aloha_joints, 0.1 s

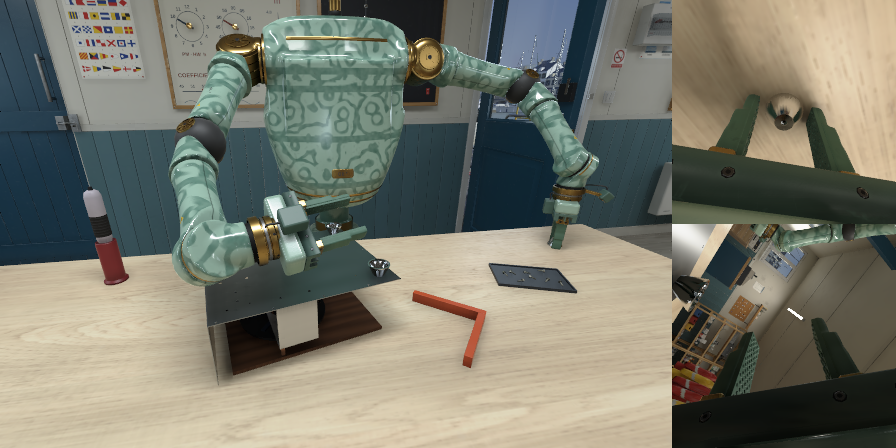R joints 59 18 -65 35 -61 110 -109, 523 -65 203, -24 97 10, -76 -25 61, 52. L joints 15 82 -50 87 98 -57 -110, 304 562 12, 0 0 -100, 78 -63 0, 46. Torso joints 354. Base. Camera 974 -166 364, -92 16 -35, 18 98 -1
[0.261, 1.429, -0.866, 1.512, 1.707, -1.002, -1.917, 0.42, 1.037, 0.310, -1.128, 0.617, -1.060, 1.918, -1.905, 0.47, 0.354, 0.000, 0.000, 0.000]

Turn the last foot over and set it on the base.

[0.262, 1.424, -0.866, 1.507, 1.706, -1.003, -1.918, 0.34, 1.038, 0.309, -1.128, 0.615, -1.061, 1.918, -1.905, 0.47, 0.354, 0.000, 0.000, 0.000]
